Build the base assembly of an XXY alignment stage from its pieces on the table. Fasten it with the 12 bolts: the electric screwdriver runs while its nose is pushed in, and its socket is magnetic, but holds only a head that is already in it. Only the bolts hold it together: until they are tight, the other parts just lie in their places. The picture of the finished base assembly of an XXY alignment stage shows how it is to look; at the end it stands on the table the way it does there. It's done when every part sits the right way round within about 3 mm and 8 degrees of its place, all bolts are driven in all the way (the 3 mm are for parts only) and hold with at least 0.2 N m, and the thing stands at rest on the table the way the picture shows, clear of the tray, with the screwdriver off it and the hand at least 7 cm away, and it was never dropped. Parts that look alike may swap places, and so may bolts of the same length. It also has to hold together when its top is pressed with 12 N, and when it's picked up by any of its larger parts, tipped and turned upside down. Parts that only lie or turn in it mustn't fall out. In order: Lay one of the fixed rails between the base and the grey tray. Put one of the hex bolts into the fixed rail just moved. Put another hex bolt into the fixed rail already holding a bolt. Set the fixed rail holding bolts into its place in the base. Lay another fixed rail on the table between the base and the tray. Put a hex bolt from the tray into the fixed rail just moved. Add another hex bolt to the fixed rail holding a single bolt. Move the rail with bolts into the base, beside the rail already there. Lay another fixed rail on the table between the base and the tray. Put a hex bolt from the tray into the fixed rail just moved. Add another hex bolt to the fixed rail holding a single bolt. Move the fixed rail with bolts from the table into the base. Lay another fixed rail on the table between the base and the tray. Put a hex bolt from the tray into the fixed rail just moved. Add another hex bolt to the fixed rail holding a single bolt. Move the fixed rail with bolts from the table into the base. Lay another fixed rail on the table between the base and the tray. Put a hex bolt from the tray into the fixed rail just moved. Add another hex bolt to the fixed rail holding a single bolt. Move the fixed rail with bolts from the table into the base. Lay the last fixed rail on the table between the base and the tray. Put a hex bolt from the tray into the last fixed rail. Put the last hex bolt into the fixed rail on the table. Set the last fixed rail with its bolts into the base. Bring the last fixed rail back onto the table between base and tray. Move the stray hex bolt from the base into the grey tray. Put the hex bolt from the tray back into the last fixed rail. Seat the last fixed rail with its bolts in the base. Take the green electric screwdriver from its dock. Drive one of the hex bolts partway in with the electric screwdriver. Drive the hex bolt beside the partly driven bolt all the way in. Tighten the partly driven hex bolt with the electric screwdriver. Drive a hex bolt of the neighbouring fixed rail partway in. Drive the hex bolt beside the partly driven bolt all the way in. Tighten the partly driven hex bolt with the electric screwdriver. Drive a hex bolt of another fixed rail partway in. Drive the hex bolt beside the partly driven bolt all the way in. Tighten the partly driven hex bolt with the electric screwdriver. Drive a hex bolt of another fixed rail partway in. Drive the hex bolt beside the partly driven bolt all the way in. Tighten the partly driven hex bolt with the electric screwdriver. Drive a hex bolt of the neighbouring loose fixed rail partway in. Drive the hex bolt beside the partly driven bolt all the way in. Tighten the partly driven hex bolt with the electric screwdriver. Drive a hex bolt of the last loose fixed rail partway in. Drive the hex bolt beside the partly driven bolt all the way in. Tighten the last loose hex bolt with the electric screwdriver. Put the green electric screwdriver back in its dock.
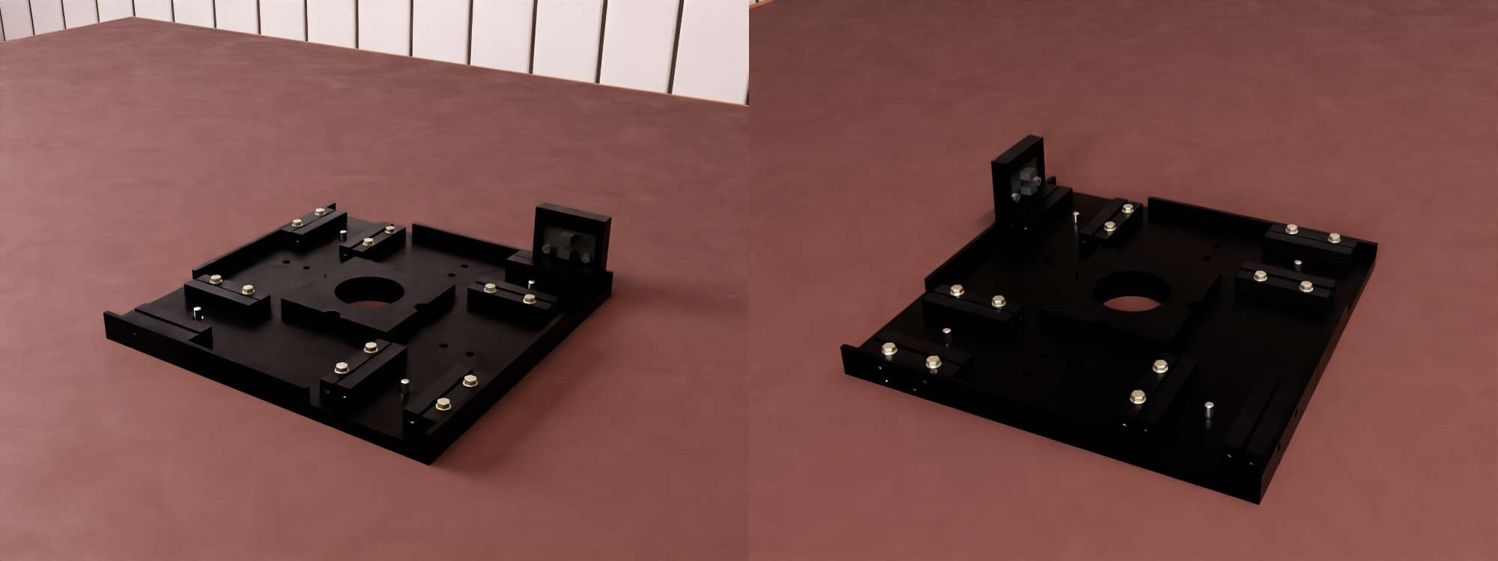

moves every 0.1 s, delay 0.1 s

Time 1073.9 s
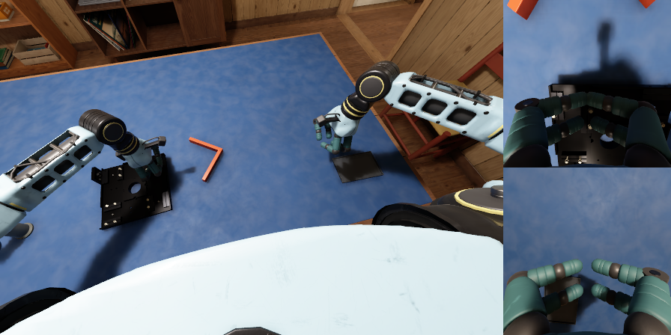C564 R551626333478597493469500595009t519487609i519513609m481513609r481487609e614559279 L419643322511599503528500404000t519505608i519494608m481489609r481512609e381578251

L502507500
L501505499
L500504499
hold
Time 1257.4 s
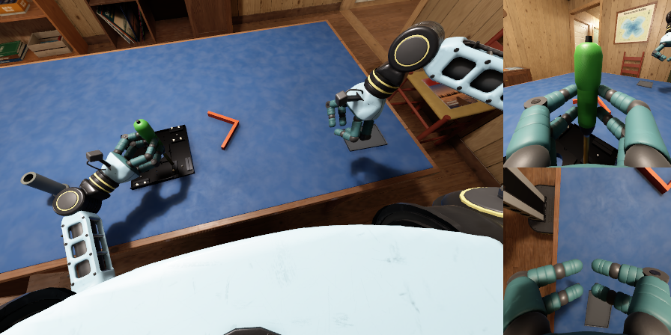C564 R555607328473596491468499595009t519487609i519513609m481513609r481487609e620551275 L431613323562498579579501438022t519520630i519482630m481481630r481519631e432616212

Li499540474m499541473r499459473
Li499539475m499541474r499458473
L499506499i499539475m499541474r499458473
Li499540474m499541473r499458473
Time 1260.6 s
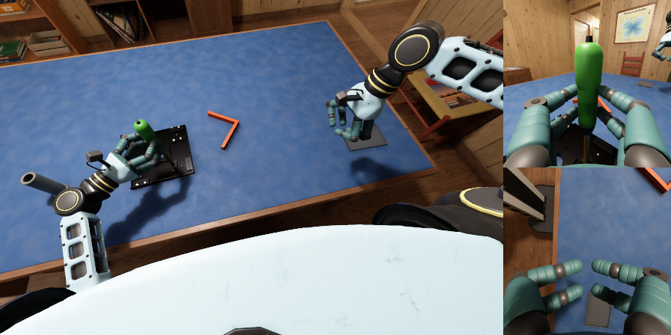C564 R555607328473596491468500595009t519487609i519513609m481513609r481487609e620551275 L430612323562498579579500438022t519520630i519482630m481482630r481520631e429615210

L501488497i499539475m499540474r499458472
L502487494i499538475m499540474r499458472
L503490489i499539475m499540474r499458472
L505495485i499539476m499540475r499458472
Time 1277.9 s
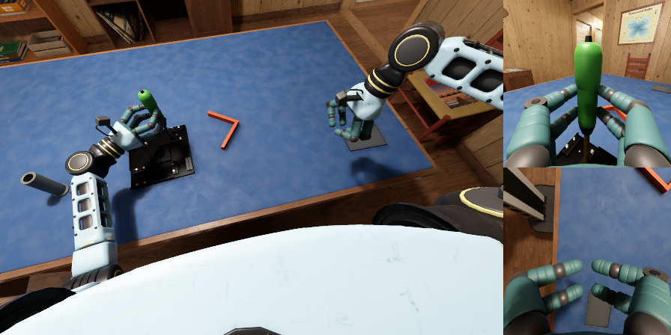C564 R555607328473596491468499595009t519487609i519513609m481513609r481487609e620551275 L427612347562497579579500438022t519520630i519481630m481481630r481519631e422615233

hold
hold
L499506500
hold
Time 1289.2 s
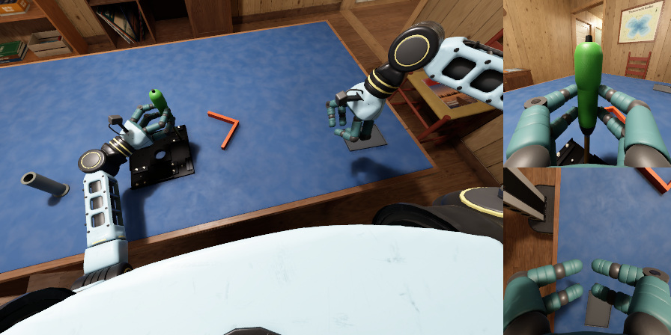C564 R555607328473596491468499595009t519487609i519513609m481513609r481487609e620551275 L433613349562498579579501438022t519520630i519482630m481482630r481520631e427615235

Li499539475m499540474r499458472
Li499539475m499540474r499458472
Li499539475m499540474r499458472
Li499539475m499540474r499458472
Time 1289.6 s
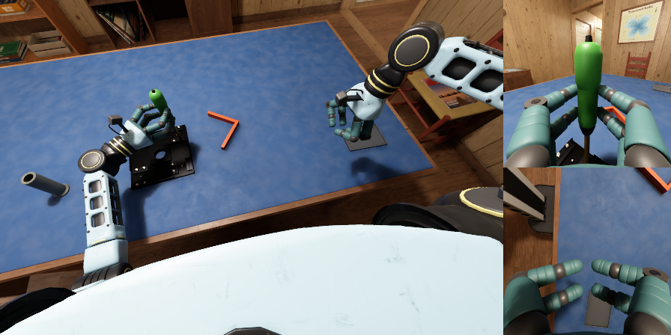C564 R555607328473596491468499595009t519487609i519513609m481513609r481487609e620551275 L433613349562498579579501438022t519520630i519482630m481482630r481520631e427615235

L499506499i499539475m499540474r499458472
L499504499i499539475m499540474r499458472
L499501499i499539475m499540474r499458472e503501501
L499498499i499539475m499540474r499458472
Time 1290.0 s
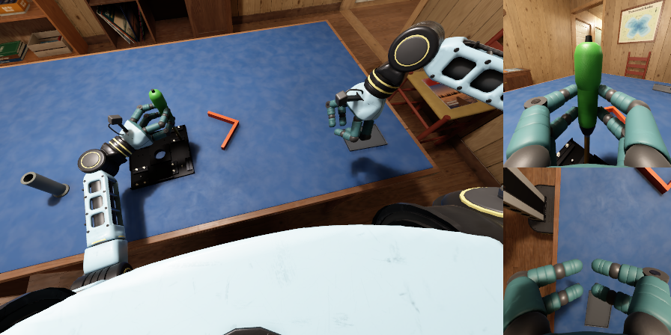C564 R555607328473596491468499595009t519487609i519513609m481513609r481487609e620551275 L433613349562498579579501438022t519520630i519482630m481482630r481520631e427615235

L499493499i499539475m499540474r499458472
L498489499i499539475m499540474r499458472
L496488498i499539475m499540474r499458472
L493487497i499539475m499540474r499458472
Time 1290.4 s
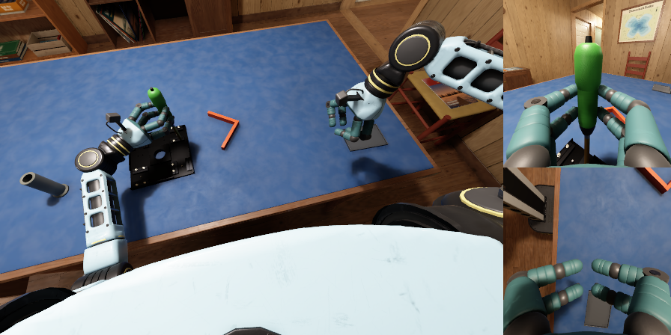C564 R555606328473596491468500595009t519487609i519513609m481513609r481487609e620551274 L433611349562499579579501438022t519520630i519482630m481482630r481520631e427615234

L490490495i499539475m499540474r499458472
L486495494i499539475m499540475r499458472
L486499494i499539475m499540475r499458472
L487501495i499539475m499540474r499458472
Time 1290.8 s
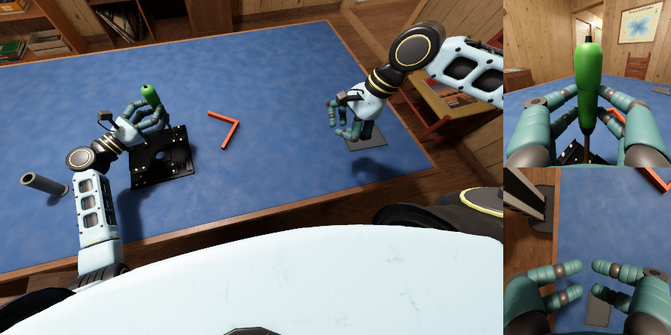C564 R555606328473596491468500595009t519487609i519513609m481513609r481487609e620551274 L430609347562499579579501438022t519520630i519482630m481482630r481520631e426615234

Li499539475m499540474r499458472
L495500497i499539475m499540474r499458472
Li499539475m499540474r499458472
Li499539475m499540474r499458472
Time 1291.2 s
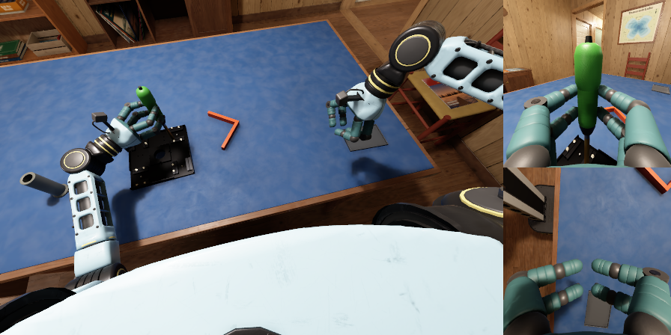C564 R555606328473596491468500595009t519487609i519513609m481513609r481487609e621551274 L428609346562498579579501438022t519520630i519482630m481482630r481520631e425615233

Li499539475m499540474r499458472
Li499539476m499540475r499458472
Li499539476m499540475r499458472
Li499539475m499540474r499458472
Li499539475m499540474r499458472
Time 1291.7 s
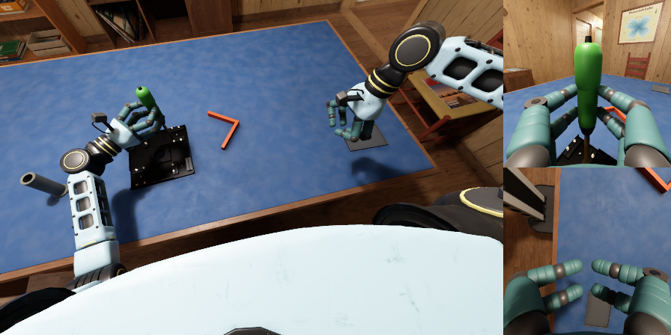C564 R555606328473596491468500595009t519487609i519513609m481513609r481487609e621551274 L427609346562498579579501438022t519520630i519482630m481481630r481520631e424615233

Li499539475m499540474r499458472
Li499539475m499540474r499458472
Li499539475m499540474r499458472
Li499539475m499540474r499458472
Li499539475m499540474r499458472
Li499539475m499540474r499458472
Li499539475m499540474r499458472
Li499539475m499540474r499458472
Li499539475m499540474r499458472
Li499539475m499540474r499458472
L500500498i499539475m499540474r499458472
L500503498i499539475m499540474r499458472
L500506498501500499500i499539475m499540474r499458472
L500507499i499539475m499540474r499458472
L500508499i499539475m499540474r499458472
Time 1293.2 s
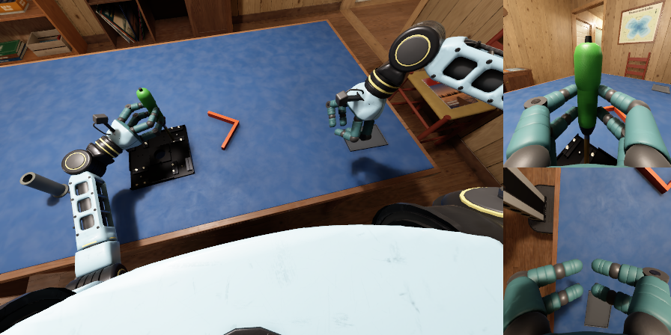C564 R555606328473596491468500595009t519487609i519513609m481513609r481487609e621551274 L427611346562498579579500438022t519520630i519482630m481481630r481520631e425615233

L500508499i499539475m499540474r499458472
L500509499i499539475m499540474r499458472
L500510499i499539475m499540474r499458472
L500507499i499539475m499540474r499458472
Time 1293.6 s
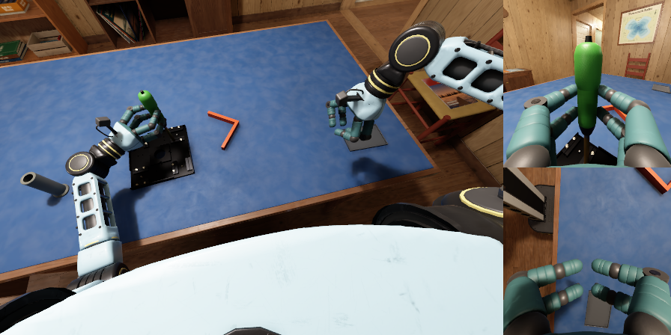C564 R555606328473596491468499595009t519487609i519513609m481513609r481487609e620551274 L427612346562497579579501438022t519520630i519482630m481481630r481520631e425615234

L500505499499500500500i499539475m499540474r499458472
Lt500472486i499539475m499540474r499458472
L499506500i499539475m499540474r499458472
Li499539475m499540474r499458472
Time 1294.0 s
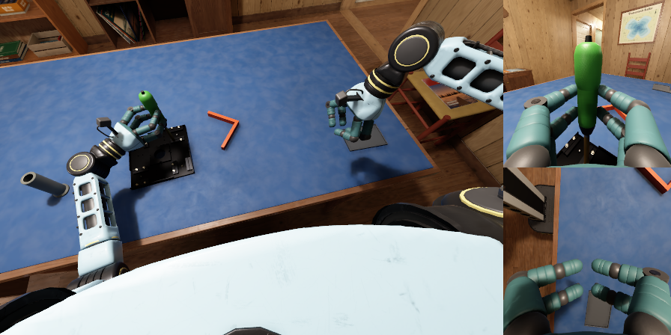C564 R555607328473596491468499595009t519487609i519513609m481513609r481487609e620551275 L427613347562497579579501438022t519520630i519482630m481481630r481520631e425615234

L499506499i499539475m499540474r499458472
L500506499i499539475m499540474r499458472
Li499539475m499540474r499458472
L500506499i499539475m499540474r499458472
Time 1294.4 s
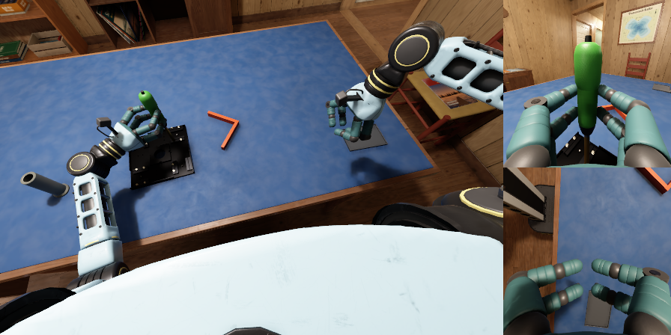C564 R555607328473596491468499595009t519487609i519513609m481513609r481487609e620551275 L427613347562497579579501438022t519520630i519482630m481481630r481520631e425615235

Li499539475m499540474r499458472
L500507499i499539475m499540474r499458472
Li499539475m499540474r499458472
Li499539475m499540474r499458472
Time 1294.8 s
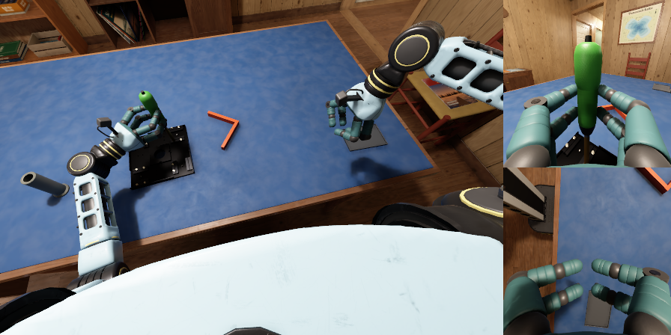C564 R555607328473596491468499595009t519487609i519513609m481513609r481487609e620551275 L427613347562497579579501438022t519520630i519482630m481481630r481520631e425615235

L499506499i499539475m499540474r499458472
Li499539475m499540474r499458472
L499506499i499539475m499540474r499458472
Li499539475m499540474r499458472
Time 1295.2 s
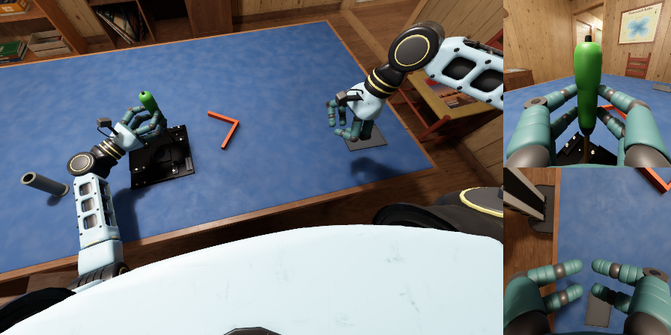C564 R555607328473596491468499595009t519487609i519513609m481513609r481487609e620551275 L427613347562497579579501438022t519520630i519482630m481482630r481520631e425615235

L500507499i499539475m499540474r499458472
Li499539475m499540475r499458472
Li499538476m499539476r499457472
L500506499i499539476m499540475r499458472
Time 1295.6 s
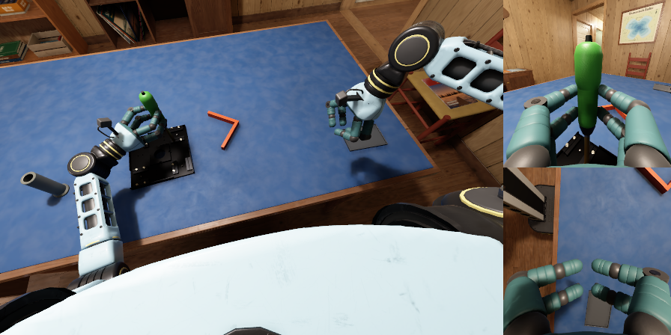C564 R555606328473596491468499595009t519487609i519513609m481513609r481487609e620551275 L427613347561497579579501439022t519520630i519482630m481482630r481520631e425615235

Li499539476m499540475r499458472
Li499539475m499540475r499458472
L499507499i499540475m499540474r499458472
Li499540474m499541474r499458472
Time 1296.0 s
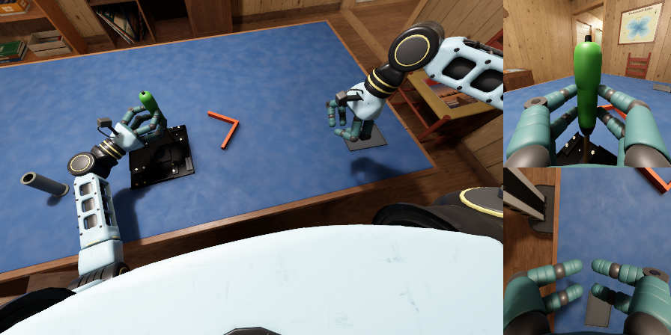C564 R555607328473596491468499595009t519487609i519513609m481513609r481487609e620551275 L427613347562497579579501438022t519520630i519481630m481481630r481519631e425615235

Li499540474m499541474r499458472
Li499540474m499540474r499458472
Li499540474m499540474r499458472
Li499540474m499540474r499458472
Li499540474m499540474r499458472
Li499540474m499540474r499458472
Li499540474m499540474r499458472
Li499540474m499540474r499458472
Li499540474m499540474r499458472
Li499540474m499540474r499458472
Li499540474m499540474r499458472
Li499540474m499540474r499458472
Li499540474m499540474r499458472
Li499540474m499540474r499458472
Li499540474m499540474r499458472
Li499540474m499540474r499458472
Li499540474m499540474r499458472
Li499540474m499540474r499458472
Li499540474m499540474r499458472
Li499540474m499540474r499458472
Li499540474m499540474r499458472
Li499540474m499540474r499458472
Li499540474m499540474r499458472
Li499540474m499540474r499458472
Li499540474m499540474r499458472
Li499540474m499540474r499458472
Li499540474m499540474r499458472
Li499540474m499540474r499458472
Li499540474m499540474r499458472
Li499540474m499540474r499458472
Li499540474m499540474r499458472
Li499540474m499540474r499458472
Li499540474m499540474r499458472
Li499540474m499540474r499458472
Li499540474m499540474r499458472
Li499540474m499540474r499458472
Li499540474m499540474r499458472
Li499540474m499540474r499458472
Li499540474m499540474r499458472
Li499540474m499540474r499458472
Li499540474m499540474r499458472
Li499540474m499540474r499458472
Li499540474m499540474r499458472
Li499540474m499540474r499458472
Li499540474m499540474r499458472
Li499540474m499540474r499458472
Li499540474m499540474r499458472
Li499540474m499540474r499458472
Li499540474m499540474r499458472
L500506499i499540474m499540474r499458472
L500505499i499540474m499540474r499458472
L500502499i499540474m499540474r499458472
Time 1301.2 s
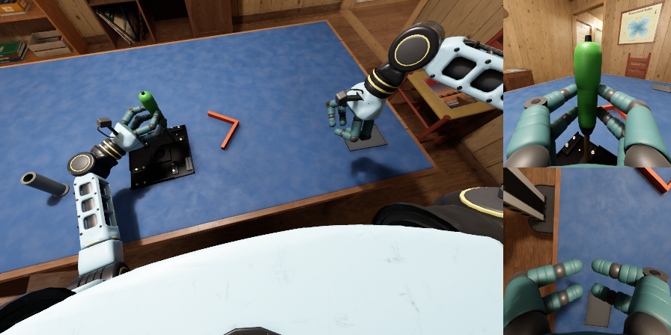C564 R555606328473596491468499595009t519487609i519513609m481513609r481487609e620551275 L427613347562497579579501438022t519520630i519481630m481481630r481519631e425615235

L500498499i499540474m499540474r499458472
L499493500i499540474m499540474r499458472
L499488500i499540474m499540474r499458472
L497486505i499540474m499540474r499458472
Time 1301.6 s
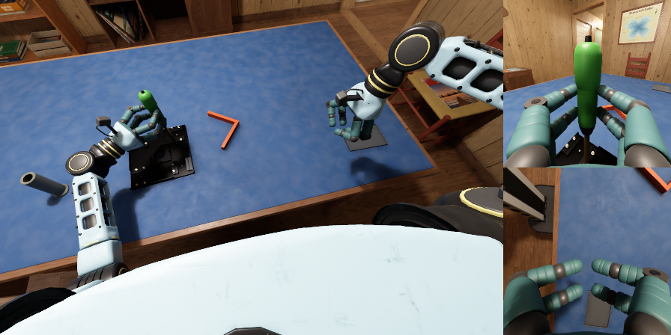C564 R555606328473596491468500595009t519487609i519513609m481513609r481487609e620551274 L427612347562498579579500438022t519520630i519481630m481481630r481519631e425615234

L495485512i499540474m499540474r499458472
L492489522i499540474m499540474r499458472
L489493531i499540474m499540474r499458472
L488496533i499540474m499540474r499458472
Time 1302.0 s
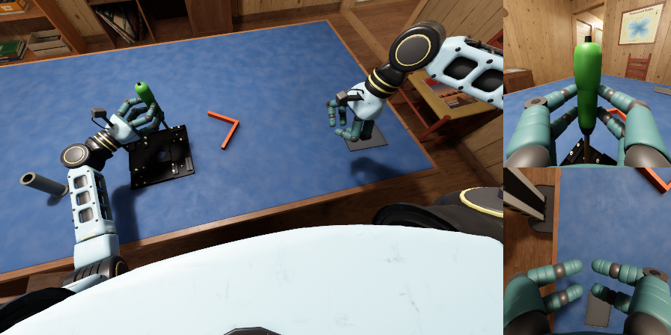C564 R555606328473596491468499595009t519487609i519513609m481513609r481487609e621551274 L425608352562498578579500438022t519519630i519481630m481481630r481519631e423613239

L490497528i499540474m499540474r499458472
L493498518i499540474m499540474r499458472
Li499540474m499540474r499458472
Li499540474m499540474r499458472
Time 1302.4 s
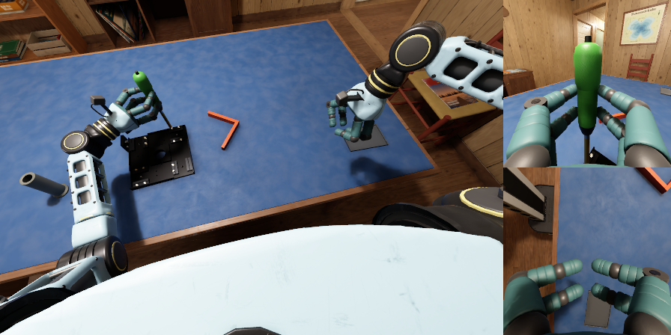C564 R555606328473596491468500595009t519487609i519513609m481513609r481487609e621550273 L423608359562497578578500438022t519519630i519481630m481481630r481519631e421610246

Li499540474m499540474r499458472
Li499540474m499540474r499458472
Li499540474m499540474r499458472
Li499540474m499540474r499458472
Li499540474m499540474r499458472
Li499540474m499540474r499458472
Li499540474m499540474r499458472
Li499540474m499540474r499458472
Li499540474m499540474r499458472
Li499540474m499540474r499458472
Li499540474m499540474r499458472
Li499540474m499540474r499458472
Li499540474m499540474r499458472
Li499540474m499540474r499458472
Li499540474m499540474r499458472
Li499540474m499540474r499458472
Li499540474m499540474r499458472
Li499540474m499540474r499458472
Li499540474m499540474r499458472
Li499540474m499540474r499458472
Li499540474m499540474r499458472
Li499540474m499540474r499458472
L500500499i499540474m499540474r499458472
L501502499i499540474m499540474r499458472
L502505499i499540474m499540474r499458472
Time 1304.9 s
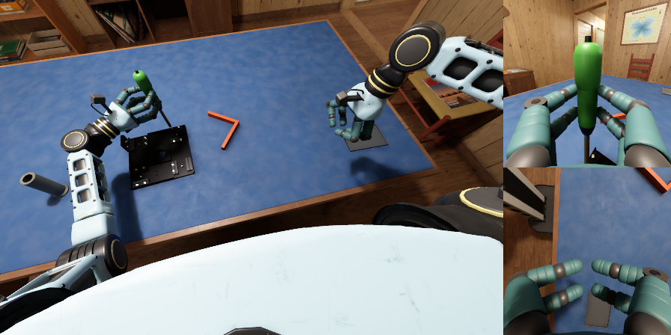C564 R555606328473596491468500595009t519487609i519513609m481513609r481487609e621551274 L423608360562498579579500438022t519519630i519481630m481481630r481519631e421610247

L501507499i499540474m499540474r499458472
L501508499i499540474m499540474r499458472
L500509499i499540473m499540474r499458472
L500509498i499540473m499540474r499458472
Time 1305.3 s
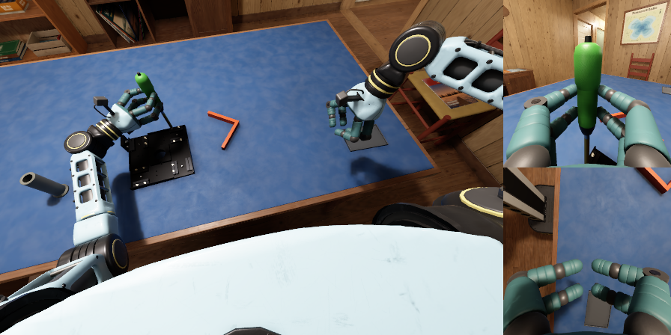C564 R555606328473596491468500595009t519487609i519513609m481513609r481487609e621550274 L423610360562497579579500438022t519519630i519481630m481481630r481519631e422610247

L500510498i499540473m499540474r499458472
L499507499i499540474m499540474r499458472
Li499540474m499541474r499458472
L499504500i499540474m499540475r499458473
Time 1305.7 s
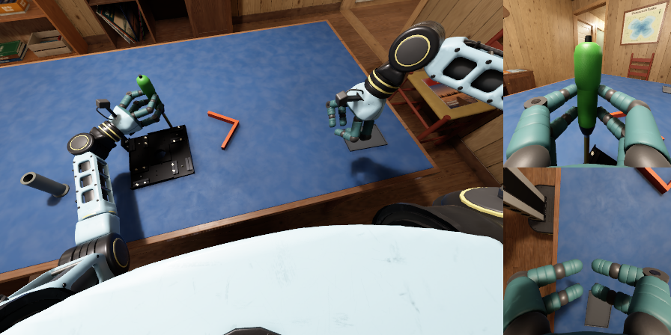C564 R555607328473596491468499595009t519487609i519513609m481513609r481487609e620551275 L423612360562497579579501438022t519520630i519481630m481481630r481519631e422610248

L500505499i499540473m499540474r499458472
L500505499i499540473m499540474r499458472
L500506499i499540473m499540474r499458472
Li499540473m499540474r499458472
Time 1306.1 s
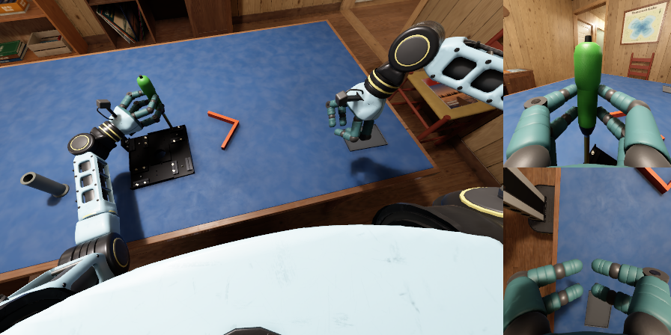C564 R555607328473596491468499595009t519487609i519513609m481513609r481487609e620551274 L423612360562497579579501438022t519520630i519481630m481481630r481519631e422610248

L499506499i499540473m499540474r499458472
L499507499i499540473m499540474r499458472
Lm499540474r499458472
Lm499540474r499458472
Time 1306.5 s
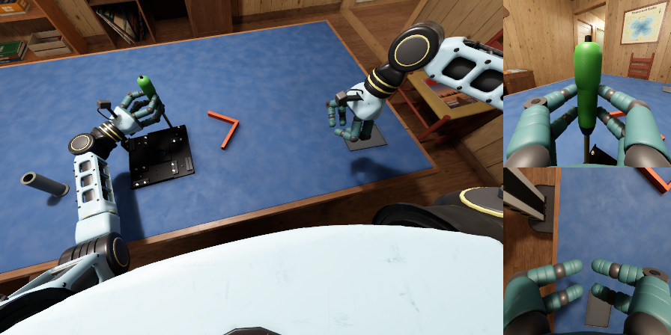C564 R555607328473596491468499595009t519487609i519513609m481513609r481487609e620551275 L423612361562497579579501438022t519519630i519481630m481481630r481519631e422610249

Lm499540474r499458472
Lm499540474r499458472
Lm499540474r499458472
Lm499540474r499458472
